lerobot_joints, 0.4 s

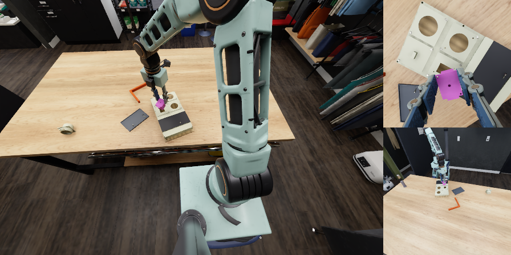R joints -5 33 32 100 -23 50 -105, 482 247 908, 6 2 -100, -47 -88 -4, 39. Torso joints 307. Base. Camera -14 129 1427, 50 -5 -87, -9 -100 0
{"j1.pos": -4.9, "j2.pos": 32.6, "j3.pos": 32.0, "j4.pos": 99.9, "j5.pos": -23.0, "j6.pos": 50.4, "j7.pos": -104.8, "grip.pos": 28, "t1.pos": 307.4, "forward.pos": 0.0, "left.pos": 0.0, "turn_left.pos": 0.0}

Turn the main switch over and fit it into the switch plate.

{"j1.pos": 1.1, "j2.pos": 35.5, "j3.pos": 39.6, "j4.pos": 99.5, "j5.pos": -27.5, "j6.pos": 49.0, "j7.pos": -131.2, "grip.pos": 24, "t1.pos": 307.4, "forward.pos": 0.0, "left.pos": 0.1, "turn_left.pos": 0.0}
